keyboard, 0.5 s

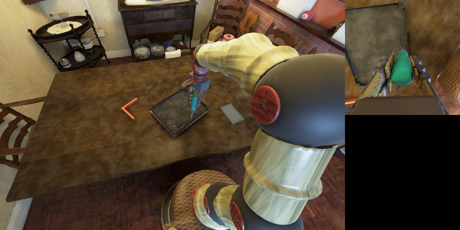R 121 579 492, 1 100 1, 60 1 -80, 33. Base. Camera 1536, 0 82 57, 100 0 0

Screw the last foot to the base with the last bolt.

> a1 f1 w2 x33
